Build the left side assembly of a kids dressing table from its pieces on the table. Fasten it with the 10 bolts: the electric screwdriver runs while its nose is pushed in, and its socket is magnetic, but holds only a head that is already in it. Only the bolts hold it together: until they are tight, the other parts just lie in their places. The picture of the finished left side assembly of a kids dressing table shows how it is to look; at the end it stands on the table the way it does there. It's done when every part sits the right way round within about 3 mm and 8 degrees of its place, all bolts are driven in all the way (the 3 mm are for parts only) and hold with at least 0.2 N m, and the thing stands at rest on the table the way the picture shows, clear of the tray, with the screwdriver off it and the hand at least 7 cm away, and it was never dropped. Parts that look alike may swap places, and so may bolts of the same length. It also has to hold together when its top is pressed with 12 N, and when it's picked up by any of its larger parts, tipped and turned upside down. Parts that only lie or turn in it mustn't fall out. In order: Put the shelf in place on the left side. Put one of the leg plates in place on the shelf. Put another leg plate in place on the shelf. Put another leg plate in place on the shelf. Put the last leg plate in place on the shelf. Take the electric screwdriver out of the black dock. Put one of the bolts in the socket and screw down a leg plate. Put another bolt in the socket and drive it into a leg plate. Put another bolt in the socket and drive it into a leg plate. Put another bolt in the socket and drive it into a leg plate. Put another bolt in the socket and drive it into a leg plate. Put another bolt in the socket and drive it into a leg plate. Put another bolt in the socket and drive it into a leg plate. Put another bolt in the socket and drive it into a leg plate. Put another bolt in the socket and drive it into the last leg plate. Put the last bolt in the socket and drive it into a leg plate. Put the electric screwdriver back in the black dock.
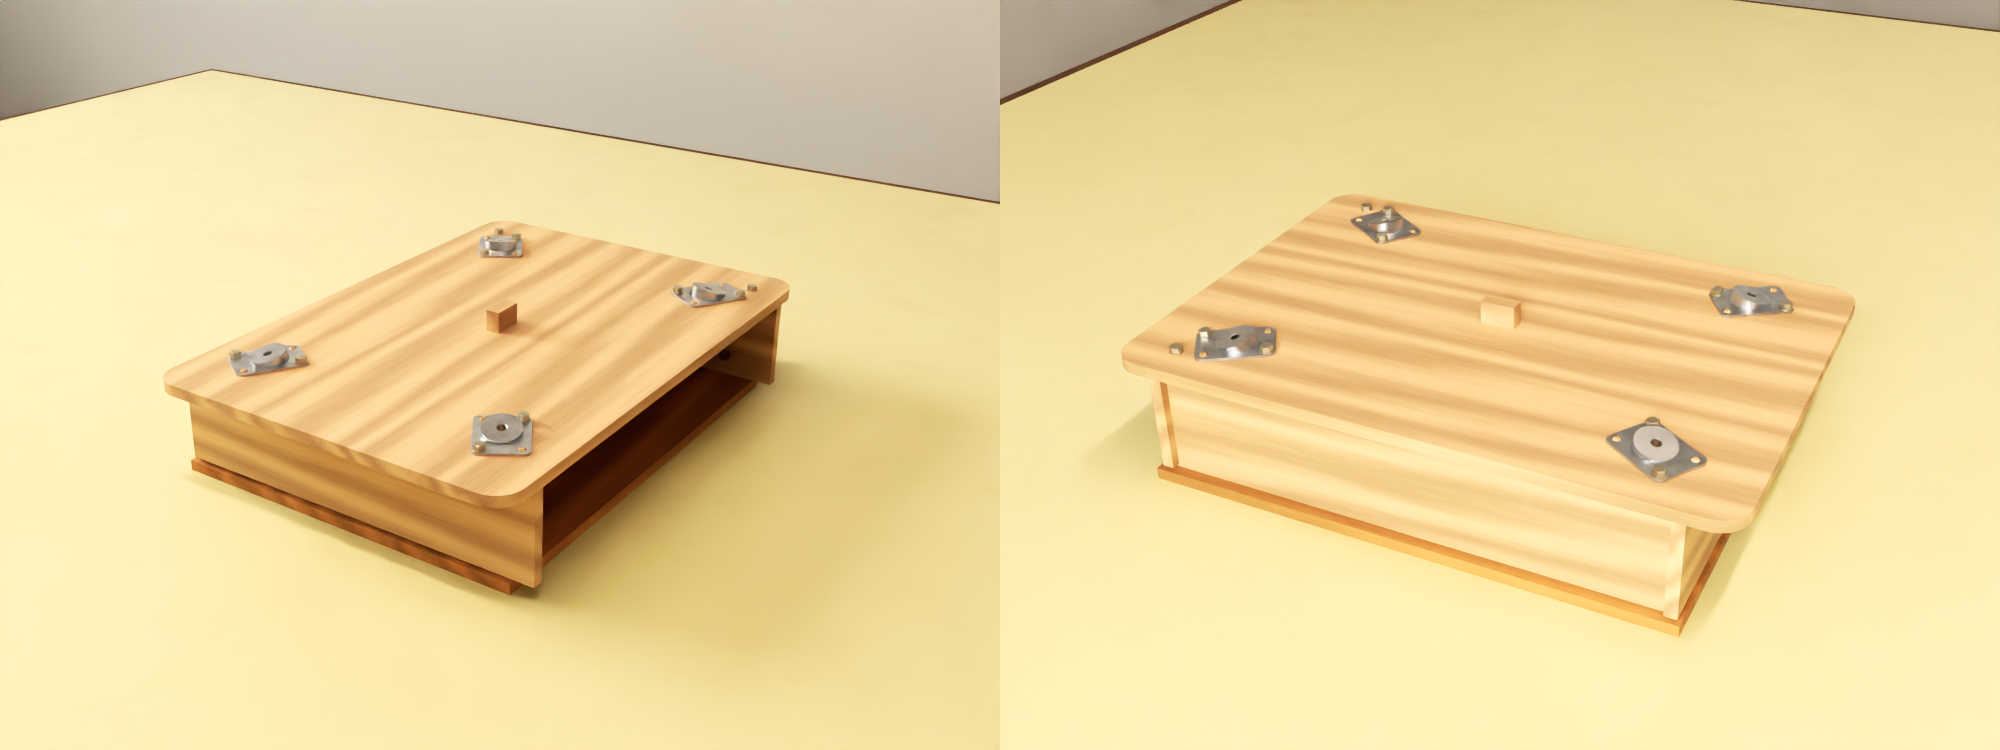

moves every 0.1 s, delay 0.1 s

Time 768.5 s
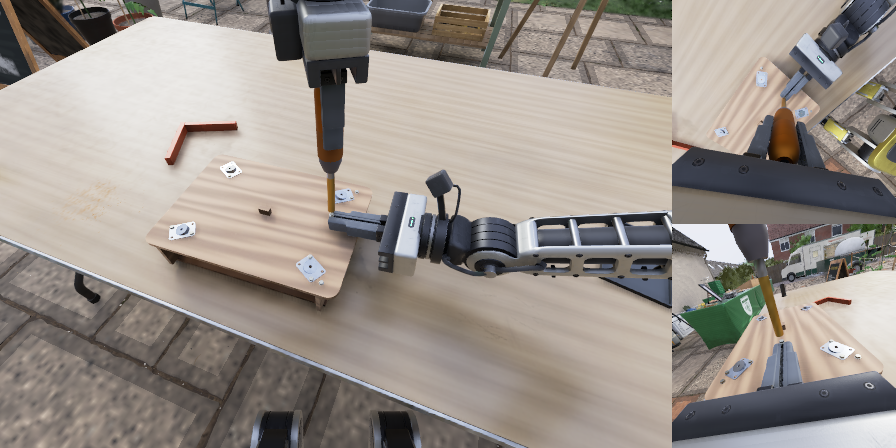C552 R498588319405512530530499595002e609549279 L498551319501600501517500401030e429510302 E500552

L500506500
L500505500e499499500
L500503500
L500501501
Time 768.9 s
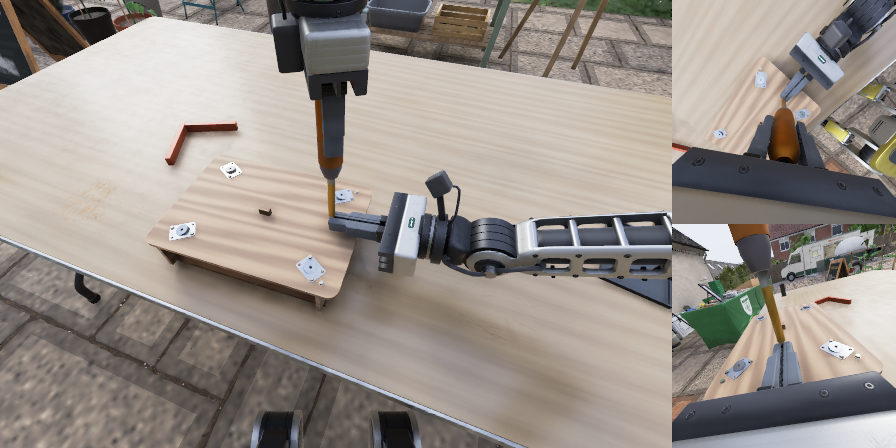C552 R498589319405512530530500595002e609549279 L498554319501600501517500401030e428511303 E500552

L500501502
L499501501
L498501499
L500501497
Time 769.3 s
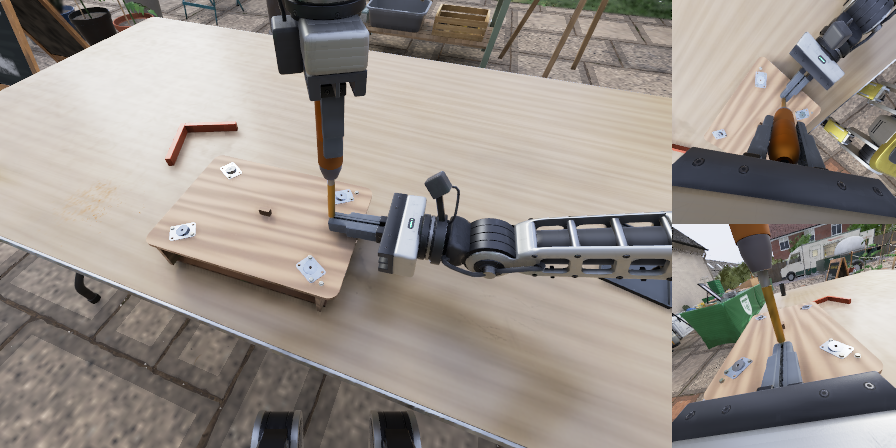C552 R498589319405513530530500595002e609549279 L498554319502600500517500401030e428511303 E500552

hold
L503501500
L502501502
L500501502
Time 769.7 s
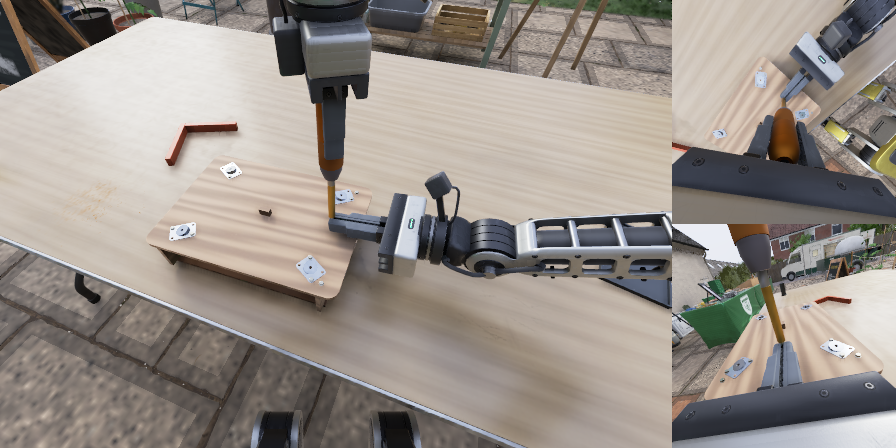C552 R498589319405513530530500595002e609549279 L498554319501600501517501401030e428511303 E500552

L498501501
L497501499
L499501498
L501501498
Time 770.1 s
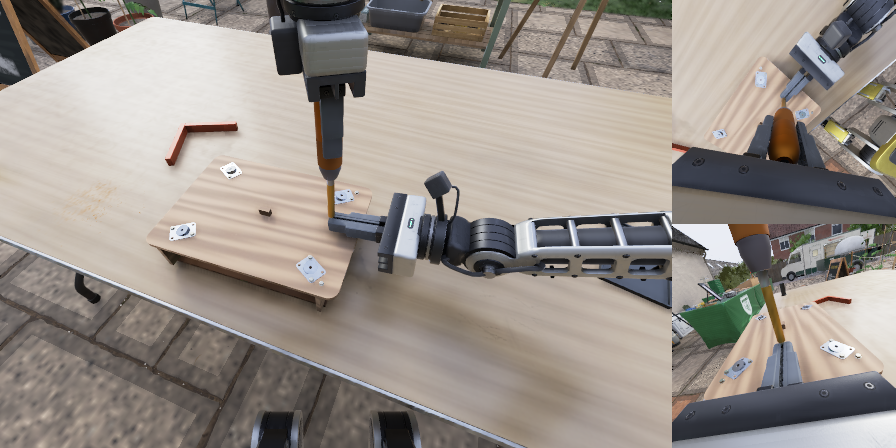C552 R498589319405513530530499595002e609549279 L498554319502600501517500401030e428511302 E500552

L503501500
L502501502
hold
L499501501
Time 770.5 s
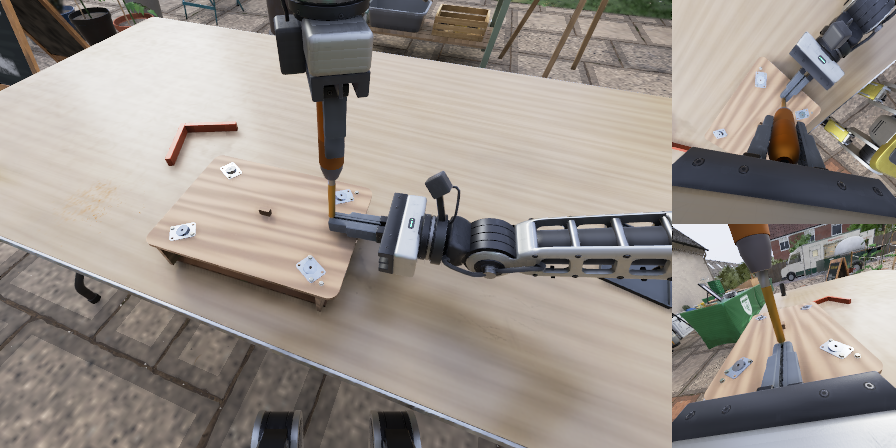C552 R498589320405513530530500595002e609549279 L498554319500600500517500401030e429511303 E500552

L498501500
L499501500
L500503500
L501505500
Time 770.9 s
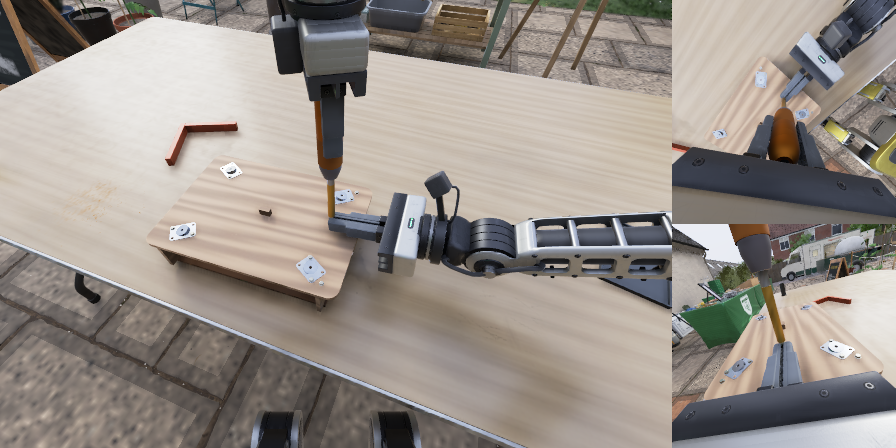C552 R498589319405513530530499595002e609549279 L498554319501600500517500401030e428511303 E500552

L500506500
L500507500
L500507500
L500506500
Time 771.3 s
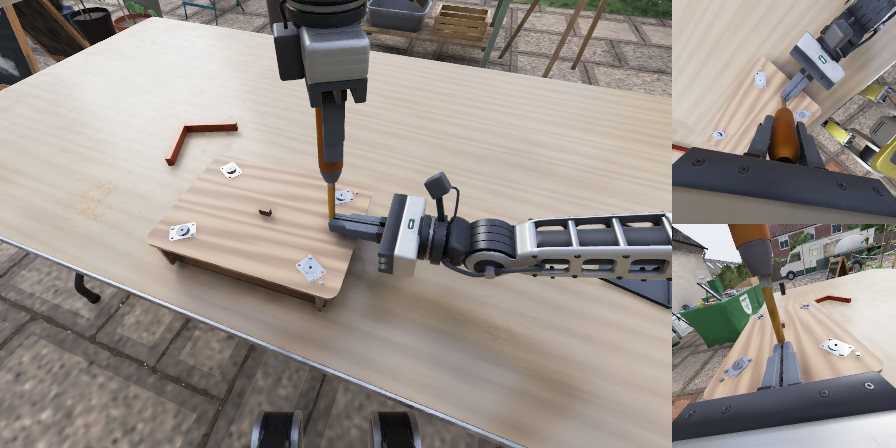C552 R498590319406513530530500595002e609549279 L498556319501600500517500401030e428511303 E500552

L499503500
L500498499
L500496499
hold
